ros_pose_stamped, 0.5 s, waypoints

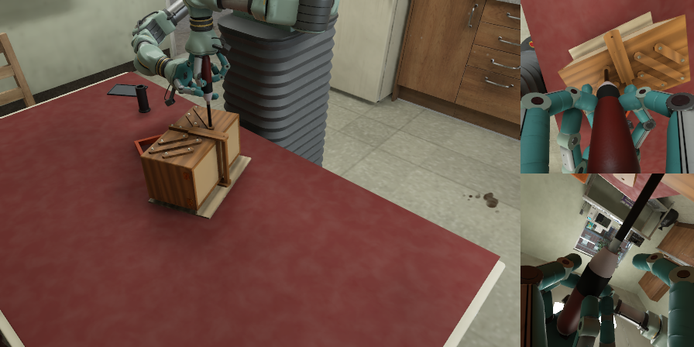R 487 154 300, -13 99 -11, -99 -14 0, 70, tips 0 -43 147, 37 21 146, -38 22 147. L 498 156 317, 3 3 -100, 88 47 4, 26, tips 0 22 131, 18 -10 132, -18 -9 131. Base. Camera 1199 1000 835, -58 -54 -61, -67 74 -1
right_pose: {position: {x: 0.4873, y: 0.1536, z: 0.2995}, orientation: {x: -0.561, y: 0.488, z: 0.503, w: 0.441}}
right_gripper: {position: 0.0704}
right_thumb: {thumb_x: 0.0000, thumb_y: -0.0433, thumb_z: 0.1466}
right_index: {index_x: 0.0371, index_y: 0.0214, index_z: 0.1461}
right_middle: {middle_x: -0.0376, middle_y: 0.0219, middle_z: 0.1469}
left_pose: {position: {x: 0.4984, y: 0.1556, z: 0.3165}, orientation: {x: 0.515, y: 0.857, z: 0.019, w: 0.006}}
left_gripper: {position: 0.0260}
left_thumb: {thumb_x: 0.0000, thumb_y: 0.0223, thumb_z: 0.1314}
left_index: {index_x: 0.0182, index_y: -0.0098, index_z: 0.1315}
left_middle: {middle_x: -0.0176, middle_y: -0.0095, middle_z: 0.1314}
base: {forward: 0.0000, left: 0.0000, turn_left: 0.000}

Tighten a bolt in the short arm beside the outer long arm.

right_pose: {position: {x: 0.4907, y: 0.1342, z: 0.3079}, orientation: {x: -0.561, y: 0.488, z: 0.503, w: 0.441}}
right_gripper: {position: 0.0700}
right_thumb: {thumb_x: 0.0000, thumb_y: -0.0431, thumb_z: 0.1466}
right_index: {index_x: 0.0367, index_y: 0.0212, index_z: 0.1461}
right_middle: {middle_x: -0.0377, middle_y: 0.0217, middle_z: 0.1468}
left_pose: {position: {x: 0.4985, y: 0.1565, z: 0.3221}, orientation: {x: 0.515, y: 0.857, z: 0.019, w: 0.006}}
left_gripper: {position: 0.0112}
left_thumb: {thumb_x: 0.0010, thumb_y: 0.0072, thumb_z: 0.1204}
left_index: {index_x: 0.0002, index_y: 0.0042, index_z: 0.1165}
left_middle: {middle_x: 0.0000, middle_y: -0.0032, middle_z: 0.1194}
base: {forward: 0.0000, left: 0.0001, turn_left: 0.000}
